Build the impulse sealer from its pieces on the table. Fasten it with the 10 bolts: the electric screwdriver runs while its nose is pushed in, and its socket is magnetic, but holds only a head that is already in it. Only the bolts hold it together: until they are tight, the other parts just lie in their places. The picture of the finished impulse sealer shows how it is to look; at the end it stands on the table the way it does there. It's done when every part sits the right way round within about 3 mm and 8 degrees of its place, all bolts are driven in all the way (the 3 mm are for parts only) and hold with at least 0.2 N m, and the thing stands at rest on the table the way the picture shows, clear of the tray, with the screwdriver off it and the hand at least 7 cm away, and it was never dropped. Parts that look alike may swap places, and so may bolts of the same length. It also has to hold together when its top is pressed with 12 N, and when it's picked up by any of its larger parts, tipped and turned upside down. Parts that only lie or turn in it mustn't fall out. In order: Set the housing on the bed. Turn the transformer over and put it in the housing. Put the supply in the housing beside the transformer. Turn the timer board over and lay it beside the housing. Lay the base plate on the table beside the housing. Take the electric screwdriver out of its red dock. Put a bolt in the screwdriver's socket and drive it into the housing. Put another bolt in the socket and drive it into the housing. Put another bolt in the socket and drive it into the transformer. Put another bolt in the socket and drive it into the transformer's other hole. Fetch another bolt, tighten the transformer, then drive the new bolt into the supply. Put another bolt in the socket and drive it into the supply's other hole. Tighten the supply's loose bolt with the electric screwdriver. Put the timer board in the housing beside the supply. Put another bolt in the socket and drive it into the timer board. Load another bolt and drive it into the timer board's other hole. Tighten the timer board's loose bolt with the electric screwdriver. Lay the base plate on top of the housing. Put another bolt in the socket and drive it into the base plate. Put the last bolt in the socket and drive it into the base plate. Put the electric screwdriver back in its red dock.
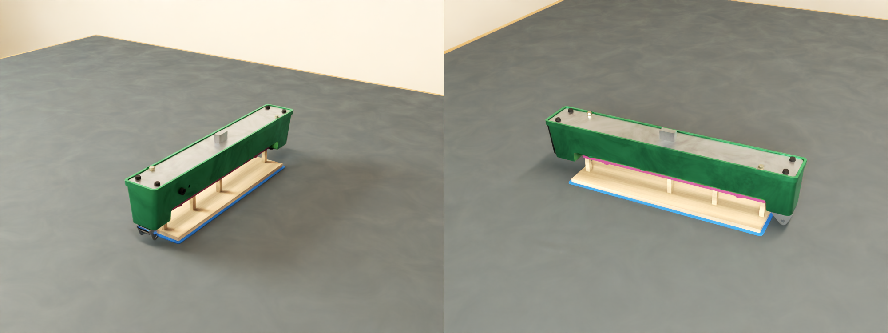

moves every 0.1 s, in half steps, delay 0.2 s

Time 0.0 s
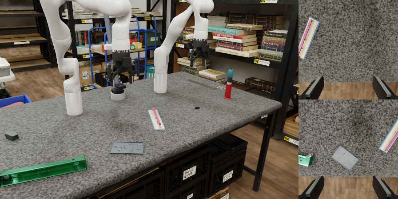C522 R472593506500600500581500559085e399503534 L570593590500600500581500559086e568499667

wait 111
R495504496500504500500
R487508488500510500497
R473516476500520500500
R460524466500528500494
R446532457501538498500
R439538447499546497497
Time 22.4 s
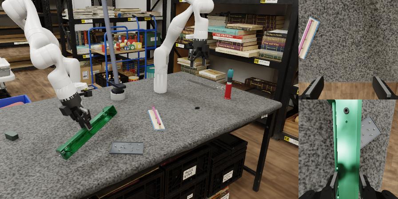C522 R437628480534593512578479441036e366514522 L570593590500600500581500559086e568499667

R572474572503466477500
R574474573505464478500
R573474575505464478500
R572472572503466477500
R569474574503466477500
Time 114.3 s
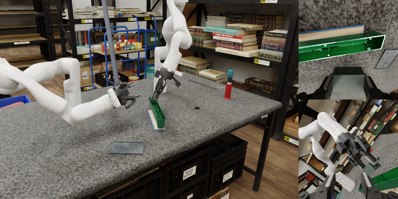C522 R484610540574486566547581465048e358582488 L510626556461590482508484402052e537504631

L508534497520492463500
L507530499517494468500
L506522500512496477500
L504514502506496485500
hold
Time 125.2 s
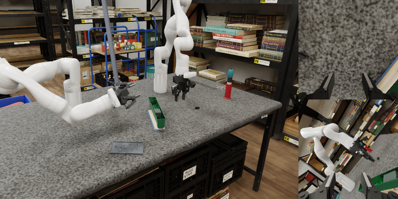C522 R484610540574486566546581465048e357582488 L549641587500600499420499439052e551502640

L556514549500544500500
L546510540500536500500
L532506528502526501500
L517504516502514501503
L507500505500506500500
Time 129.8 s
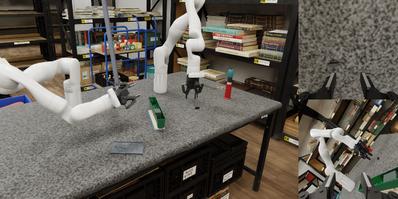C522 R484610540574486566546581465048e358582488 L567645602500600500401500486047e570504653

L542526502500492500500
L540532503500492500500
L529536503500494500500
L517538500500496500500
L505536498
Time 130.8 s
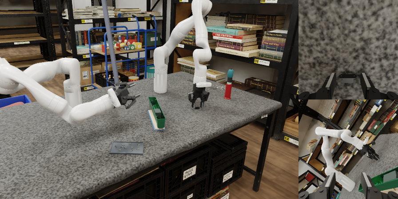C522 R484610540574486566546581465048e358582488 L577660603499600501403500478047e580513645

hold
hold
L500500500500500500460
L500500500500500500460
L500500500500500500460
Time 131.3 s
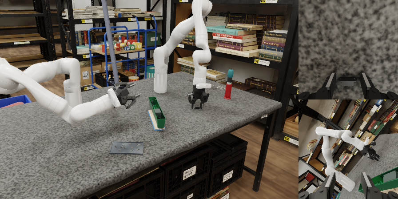C522 R484610540574486566546581465048e358582488 L577661603500600501402500478047e580514644

L500500500500500500490
L500500500500500500490
L500500500500500500490
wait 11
L500498500
L500486500
L500472500500498500500
L494460493498492504500
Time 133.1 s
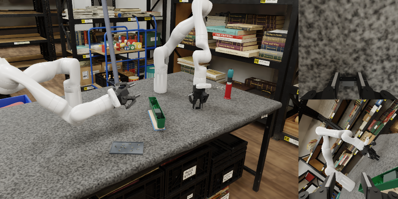C522 R484610540574486566546581465048e358582488 L577661603500600501402500478033e580514644

L484454487501486509500e505488535
L474454474500476515500
L464460466502466522500
L458464461502462527500
L458464461502462527500
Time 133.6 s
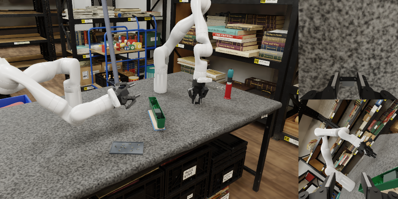C522 R484610540574486566547581465048e358582488 L574650600494600500405495468033e579510651

L458464459500460526500
L459464457500460526500
L458462459500460526500
L458462459500462526500
L458462459501462524500
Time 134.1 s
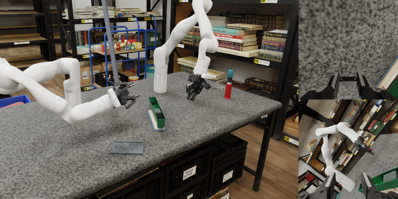C522 R484610540574486566546581465048e358582488 L563640590473596495426476437033e582511653

R500500500500500500503 L457464457501462524500
R504498502498502504503 L459464457500462526500
R510494502496504509496 L460464460500460526500
R520486504492506519500 L460466460498460525500
R529480503489510526490 L458464459499462523500e507500516
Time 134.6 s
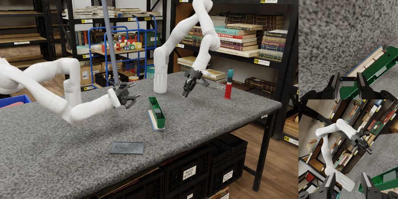C522 R485610540574487566545582465049e358581488 L552630579456588483460464416033e582511654

R536476506484514534500 L461464458501462524500
R541474506482516540495 L461464458501460524500
R545472507482516544500 L460464460499460523500
R543472505482516544495 L459462462499462523500
R542474504481516542500 L463466463499464523500
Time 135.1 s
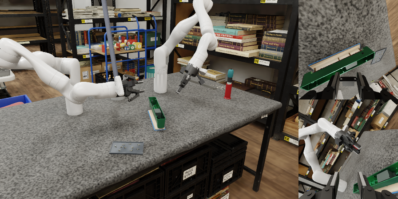C522 R493605541580514558520586453036e362553495 L541621567447578466501460408033e583511657

R537476504482516538500 L465468464500466522500
R535478504486514535495e586368628 L468470467499468519500
R533478505487512531500e589390631 L468470472500472517500
R531478504486510529500e582414626 L474474474500474517500
R529480503487510527497e572436614 L476476475498476514500
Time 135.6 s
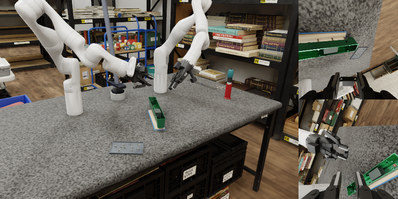C522 R503599543575551543482578440027e383511522 L531612557447567449538465415033e581509659

R526482504488510525500 L477478478499476513500
R523484503488510523500e548470578 L478478480499478513500
R518486503490508520500 L483482482500484511500
R513488501492504514500 L490488487501488509500
R506494500496502509500 L494494493
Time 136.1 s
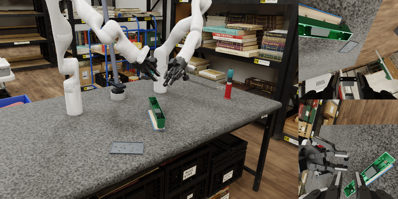C522 R511594544563571530459564435023e400495549 L524605551451560437560471426033e582509661

R503498499498502504503
L500500500
hold
hold
R500500500500500500496
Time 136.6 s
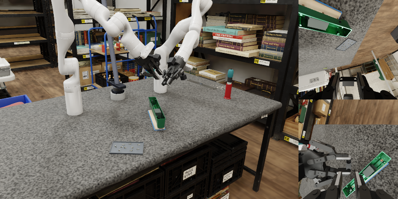C522 R513592544559577526453559434024e404494554 L523604549452559435565474429033e583510661

hold
hold
R500500500500500500506
hold
hold
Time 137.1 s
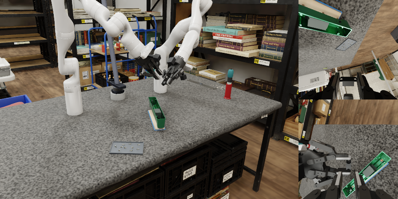C522 R513592544559577526453559434022e404494554 L523604549452559435565474429033e583509661

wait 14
R506508502501500503500
R515518506501502507500
R522528509501502509500
R526528511
R522528509499500502500
R516524509
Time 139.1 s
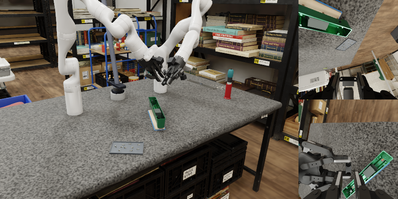C522 R516596545555579526450557435022e407495552 L523604549452559435565474429033e583509661

R512518507
R507512503
R506506500
hold
hold
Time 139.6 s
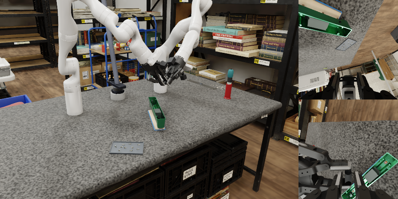C522 R520601547555579526449557435022e412497549 L523604549452559435565474429033e583509661

R499498502500500500478
hold
hold
R500500500
hold
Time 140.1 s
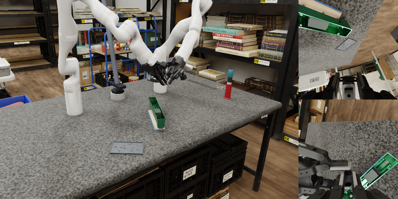C522 R520601547555579526449557435012e413498549 L523604549452559435565474429033e583509661

L500500500500498500500
hold
hold
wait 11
L500500500500500500515
L503496503500500500513
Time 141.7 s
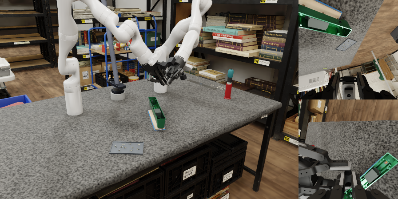C522 R520601547555579526450557435011e413498549 L523604549452559435566474429033e583509661

L508488512
L522472531
L535458547
R498506504497496503500 L540450555
R496516509493490506500 L539450557
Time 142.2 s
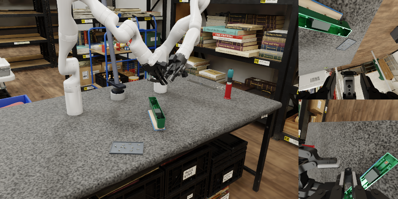C522 R520601547555579526449557435011e413498549 L526600554453559434566474429046e580506665

R494528521490482509500 L540450555e454470572
R489538528484474513500 L541452553
R488548536478468517500 L535456547
R486554540475464518500 L529464540
R485556542475462520500 L519474527
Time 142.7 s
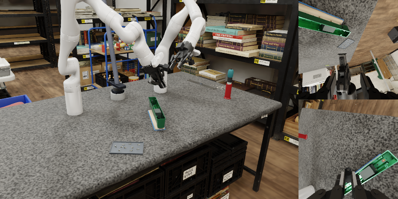C522 R518608552545585526457547423011e417499549 L537587568453559434566474430046e566497685

R485556542475462520500 L513486516
R485556542475462520500 L506494507
R485558542475460520500
R486556540475460520500
R485554537475462520500
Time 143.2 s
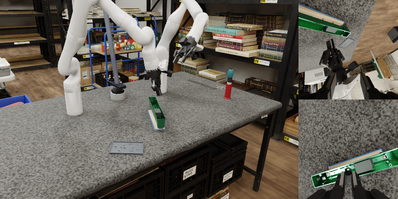C522 R514623562520596518482522404011e431502554 L541582574453559434566474429046e559494691

R486550533477468519500
R489542528481472514500
R494528521485480509500
R495516513491488505500
R497506507497494503500
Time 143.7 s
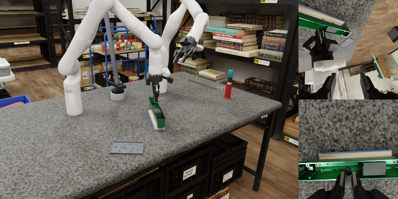C522 R511636571502600502511502401011e447507564 L541582574452559435566474429046e560494690

hold
hold
hold
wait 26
R502506501
R504514502
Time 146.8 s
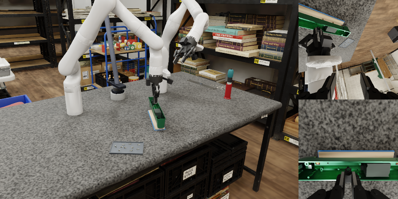C522 R510637572500600499514499401011e449508566 L541582574452559435566474429046e560494691

R502526501
R501532498
R500536500
R500534500
R500524500
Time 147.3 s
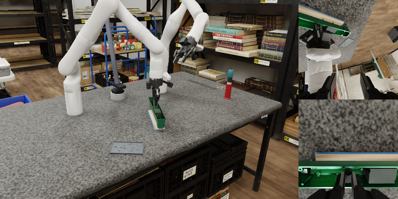C522 R511643572500600500514500401011e452511566 L541582574452559435566474429046e560494691

R500514500
R500508500
R500504500
R500504500
R500504500
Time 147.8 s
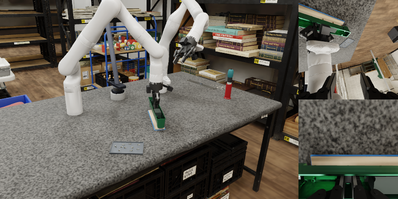C522 R511648572500600499514499401011e455513566 L541582574452559435566474429046e560494691

hold
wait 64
R500502500500500500509
hold
R500502500500500500514
R500502500502500501509
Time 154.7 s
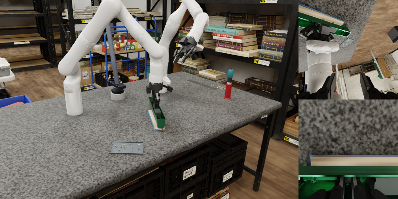C522 R511648572500600499514499401012e455513566 L541582574452559435566474429046e560494691

R500488500500500500495
R500462500
R498444499501502498500
R489444491
R471456482501506503500
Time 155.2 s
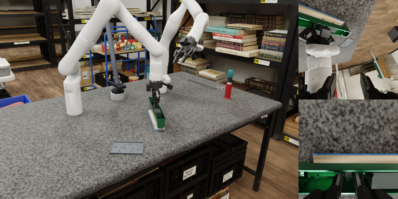C522 R511643573501600500514499401022e454512566 L541582574452559435566474429046e560494691

R447474470501510503500
R427492455501514503506
R414500446502516501500
R412500445502518501500
R409504443501518503500
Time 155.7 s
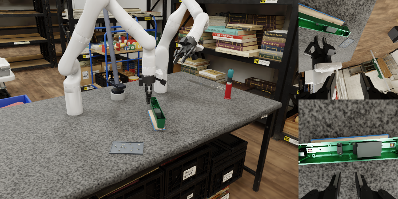C522 R498636565500600500506500400028e442504564 L541582574452559434566474429046e560494691

R410504444501518503500
R409504443499518502500
R409504443499518502500
R406504444501518503500
R407502443501518503504
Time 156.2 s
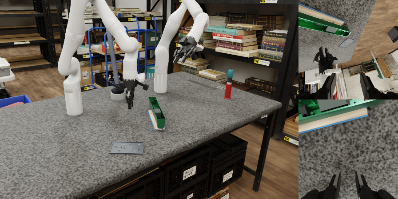C522 R474637550499600501489501401028e427498560 L541582574452559434566474429046e560494691

R410504444501518503500
R410504444501518503503
R408504445501518503500
R410504444499516502500
R410506444501516503500
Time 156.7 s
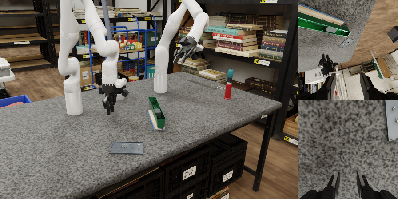C522 R450638535497600503473502404032e414495557 L541582574452559434566474429046e560494691

R410506446501518503500
R409504443501518503500
R409502443501518503503
R409504443499518502500
R408504445499518502500
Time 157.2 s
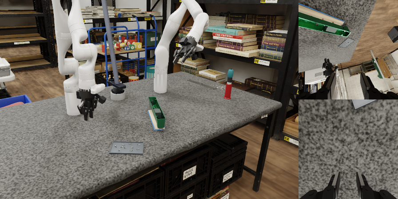C522 R426639520496600504458502409031e404494553 L541582574452559434566474429046e560494691

R408506445501518503500
R410504444501518503503
R410504444501518503500
R409504442499518502500
R409506443501518503500
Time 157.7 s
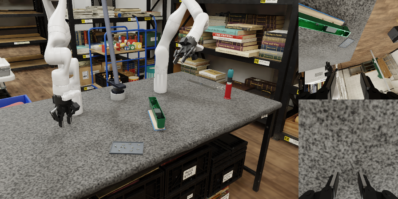C522 R401640505496600505443502418037e395496546 L541582574452559434566474429046e560494691

R409504443501518503500
R409502443501518503500
R409504443499518502503
R410504444499516502500
R410506446501518503505
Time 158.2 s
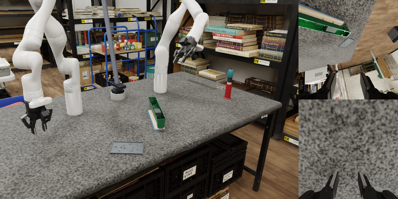C522 R377641490495600507430502428037e385501536 L541582574452559434566474429046e560494691

R410506444501518503500
R410506446501518503500
R408504445499518502500
R414504446499516502500
R423504451499514502500
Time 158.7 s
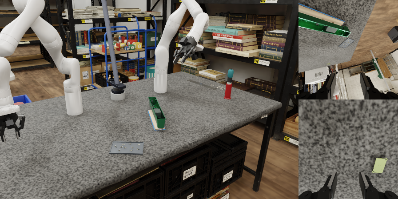C522 R353642475495599509420501441042e375509525 L541582574452559434566474429046e560494691

R438504462499512502505
R457504474500508500500
R476502484500504500500
R490500494499502502497
hold
